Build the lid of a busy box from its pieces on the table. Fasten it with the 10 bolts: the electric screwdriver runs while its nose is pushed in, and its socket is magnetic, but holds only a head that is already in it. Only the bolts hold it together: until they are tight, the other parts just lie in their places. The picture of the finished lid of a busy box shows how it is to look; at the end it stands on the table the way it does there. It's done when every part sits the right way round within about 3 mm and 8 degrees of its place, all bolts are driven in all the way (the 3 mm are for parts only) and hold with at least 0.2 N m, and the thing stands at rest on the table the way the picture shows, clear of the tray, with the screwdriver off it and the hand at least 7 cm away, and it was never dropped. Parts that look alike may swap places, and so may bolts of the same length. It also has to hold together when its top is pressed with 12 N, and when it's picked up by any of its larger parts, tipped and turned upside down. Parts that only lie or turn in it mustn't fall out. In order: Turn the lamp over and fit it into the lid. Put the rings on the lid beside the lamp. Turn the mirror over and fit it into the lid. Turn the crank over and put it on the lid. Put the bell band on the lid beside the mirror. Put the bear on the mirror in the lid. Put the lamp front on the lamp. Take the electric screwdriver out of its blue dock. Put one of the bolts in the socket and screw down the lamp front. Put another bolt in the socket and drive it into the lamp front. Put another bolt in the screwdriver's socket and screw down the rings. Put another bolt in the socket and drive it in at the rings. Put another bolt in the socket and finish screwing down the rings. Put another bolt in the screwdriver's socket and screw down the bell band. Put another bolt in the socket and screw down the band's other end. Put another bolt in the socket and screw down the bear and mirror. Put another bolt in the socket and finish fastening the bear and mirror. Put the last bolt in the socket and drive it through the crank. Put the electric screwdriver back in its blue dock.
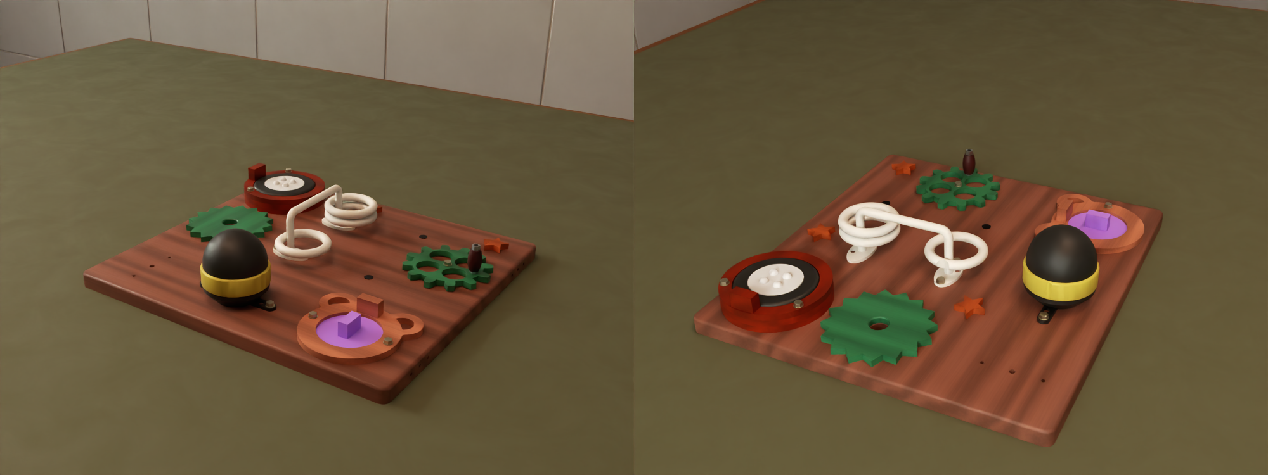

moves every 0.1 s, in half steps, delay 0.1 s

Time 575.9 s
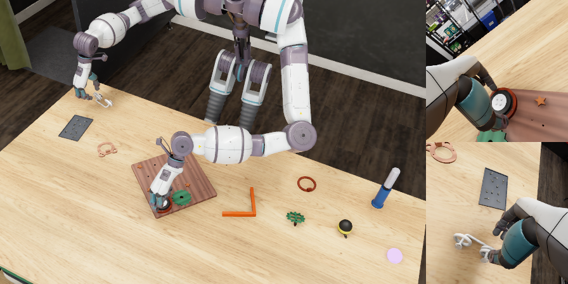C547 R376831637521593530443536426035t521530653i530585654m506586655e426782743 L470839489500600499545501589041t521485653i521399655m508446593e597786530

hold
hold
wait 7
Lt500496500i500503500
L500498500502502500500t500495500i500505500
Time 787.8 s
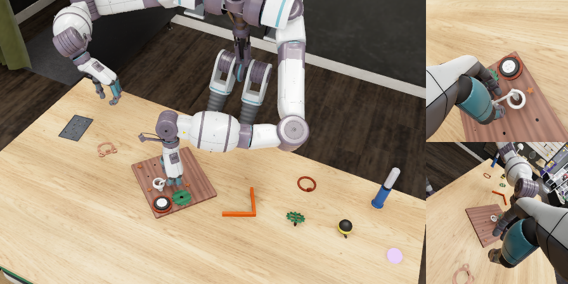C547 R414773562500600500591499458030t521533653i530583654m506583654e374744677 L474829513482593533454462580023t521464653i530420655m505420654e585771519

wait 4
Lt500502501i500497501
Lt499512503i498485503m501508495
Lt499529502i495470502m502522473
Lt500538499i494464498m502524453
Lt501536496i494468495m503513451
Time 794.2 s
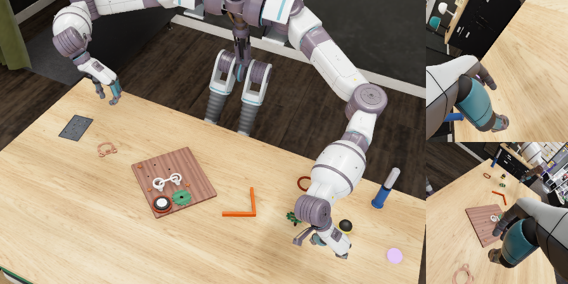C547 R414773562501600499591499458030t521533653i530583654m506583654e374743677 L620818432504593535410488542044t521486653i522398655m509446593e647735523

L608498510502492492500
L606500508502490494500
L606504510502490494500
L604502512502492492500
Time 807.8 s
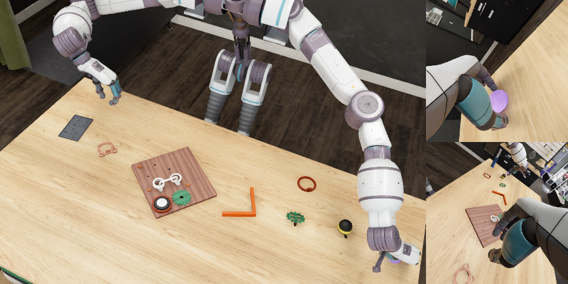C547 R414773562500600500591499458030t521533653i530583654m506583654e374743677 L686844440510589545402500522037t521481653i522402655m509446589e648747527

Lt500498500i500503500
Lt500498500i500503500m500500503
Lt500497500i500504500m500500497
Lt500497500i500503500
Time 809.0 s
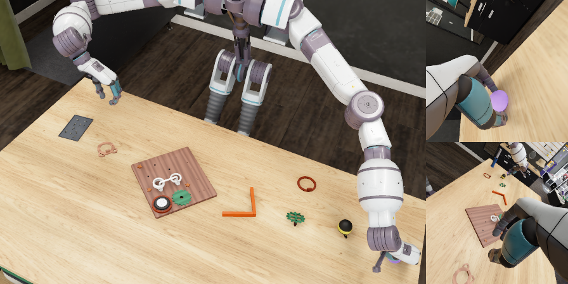C547 R414773562500600500591499458030t521533653i530583654m506583654e374743677 L686844440510589545402500522031t522478653i521406655m509446585e648747527

hold
hold
Li500504500
hold
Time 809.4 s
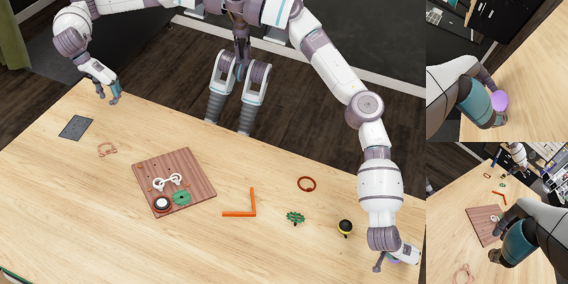C547 R414773562500600499591499458030t521533653i530583654m506583654e374743677 L686844440510589545402500522031t521478653i522406654m509446585e648747527

hold
hold
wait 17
Lt499496499
hold
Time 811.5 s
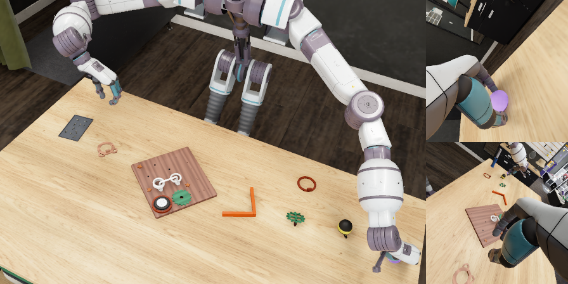C547 R414773562500600500591499458030t521533653i530583654m506583654e374743677 L686844440510589545402500522031t521478653i521406655m509446585e648747527

hold
hold
Lt501496500
hold
hold
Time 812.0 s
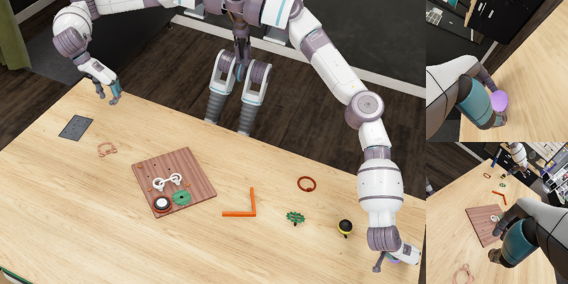C547 R414773562500600499591499458030t521533653i530583654m506583654e374743677 L686844440510589545402500522031t521478653i521406655m509446585e648747527

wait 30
Rt500498501i499503502m500499500
Rt500488502i498515503m500489493
Rt500472502i495529502m501474470
Rt500465500i493538498m502475452
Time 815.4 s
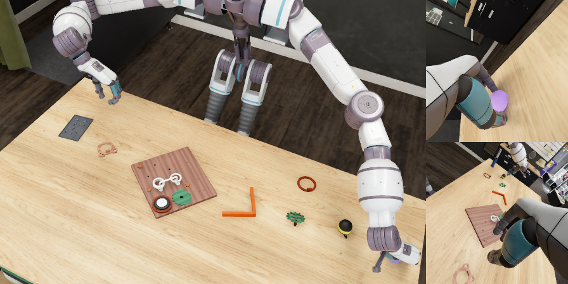C547 R414773562500600499591499458045t521519655i528600657m507568642e374743677 L686844440510589545402500522031t521478653i521406655m509446585e648747527

Rt501468497i494527496m501487458
Rt501480496i497516496m501499474
Rm501499487
Rt500497499m501499493
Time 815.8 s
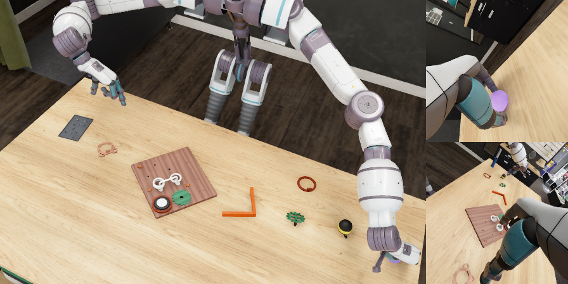C547 R414773562500600499591499458085t522487652i522629653m508555596e374743677 L686844440510589545402500522031t521478653i521406655m509446585e648747527

hold
Rm500500499
hold
hold
Ri499500500
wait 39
L500496500
L500490500
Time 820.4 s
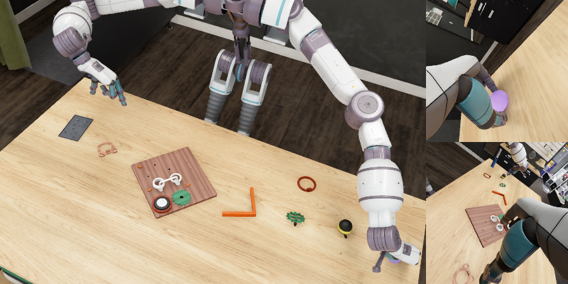C547 R414773562500600500591499458085t522487652i521630653m508554593e374743677 L686844440510589545402500522031t521478653i521406655m509446585e648747527

L500476500
L498464500500500502500
L494442502500498508500
L486426506500494514500
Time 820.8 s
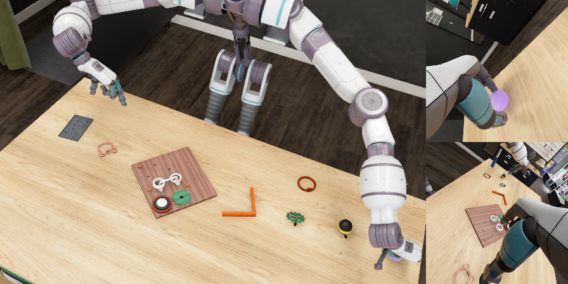C547 R414773562501600500591499458085t522487652i521630653m508554593e374743677 L685837440508589545402498522031t521478653i521406655m509446585e653743529

L476414511499492520500e549446522
R500500500502500500500t499506501i500498500 L463412515499490524500
R506500496502500498500t499509501i500495501 L451422518499490528500
R514504488504504494500t500511501i500493502 L437438524499488530500
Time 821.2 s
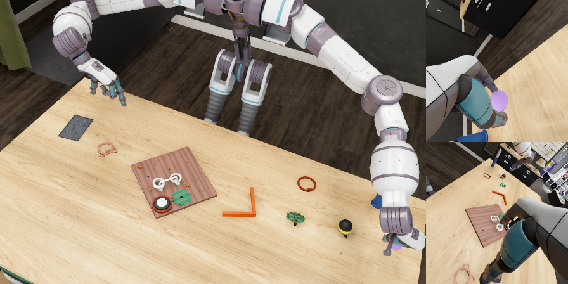C547 R414773562501600500591499458078t521492653i521627653m508554593e374743676 L678820443492590543403484516031t521478653i521406655m509446585e663733535

R529508477508508488500t500510500i500492501 L425458529501490530500
R541510465513512482500t500510500i500490501 L417468533499490530500
R554512454515514476500t500511500i500490500 L407480533499490530500
R562514448517518475500t500510499i500490500 L401484533499488530500
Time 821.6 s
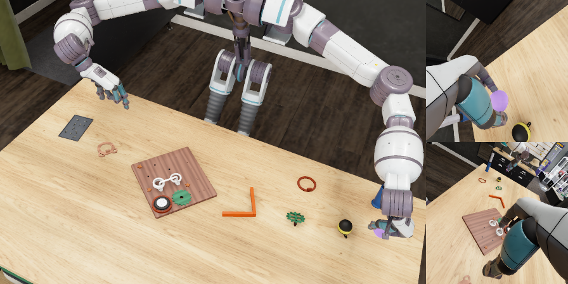C547 R423775556513599508587492451058t521506653i521614655m508554593e376749668 L660812449472587540407465510031t521478653i521406655m509446585e671729541

R568514444519520473500t500510494i500490500e514538440 L399488533499490530500e521486519
R570514444519520473500t501511486i500490494 L399486533499490530500
R568512446517518471500t502510483i501490489 L399484533497490530500
R568514448517518471500i502491484 L397484532497488530500
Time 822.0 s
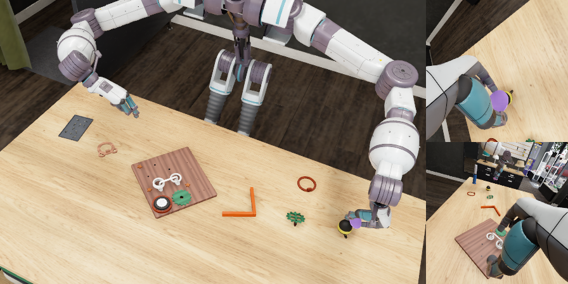C547 R438777545534592518577484438035t523521640i522599648m508554593e379757656 L638809455453581536414448505031t521478653i521406655m509446585e675726546

R566516448517520471500t501506493i503491486 L399484533497488530500
R568516448517520473500t500508497i502491492 L399482533499490532500
R566520448517520473500t500510499i501491498e525538465 L401484535499490532500
R566520448519520473500i501490500 L401484535497490530500
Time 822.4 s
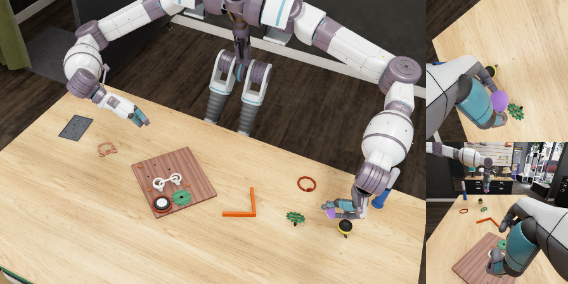C547 R452780534554581524564479426020t524530633i525587635m508554593e385766647 L617805462436571530426433501031t521478653i521406655m509446585e679725550

R566520448519520471500i501495500 L399488535497490530500
R568518448517520471500t501504500i501495500 L399488533497490530500
R566518448517520471500t500496499i500499499 L399490531497490530500
R566518446517520473500t500499499i500495499m500500498e535540473 L397488532497490530500e508492508
